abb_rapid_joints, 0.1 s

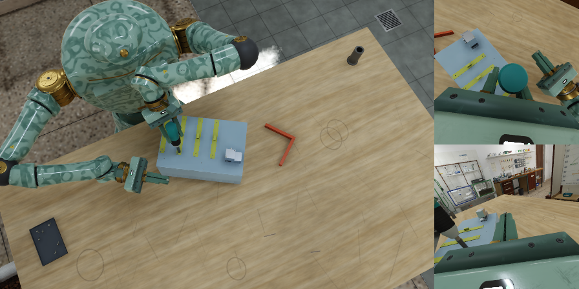R joints 117 50 -115 128 134 30 119, 551 -35 227, 58 82 -3, 82 -58 -1, 2. L joints 142 21 -86 124 133 -119 149, 448 50 297, 59 6 -80, 11 -99 1, 33. Torso joints 179. Base. Camera 864 8 1384, -29 13 -95, 43 90 0
T_ROB_R: MoveAbsJ [116.6,50.4,-114.6,127.7,133.9,30.4,119.5], vmax, fine, tool0;
T_ROB_R: g_MoveTo 1.8;
T_ROB_L: MoveAbsJ [142.1,20.6,-86.0,123.8,132.7,-119.0,149.3], vmax, fine, tool0;
T_ROB_L: g_MoveTo 33.1;
Set_torso [178.8];
Set_base [0.0,0.0,0.0];

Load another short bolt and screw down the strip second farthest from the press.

T_ROB_R: g_MoveTo 0.0;
T_ROB_L: MoveAbsJ [138.7,22.4,-82.4,125.1,130.6,-118.8,141.9], vmax, fine, tool0;
T_ROB_L: g_MoveTo 1.0;
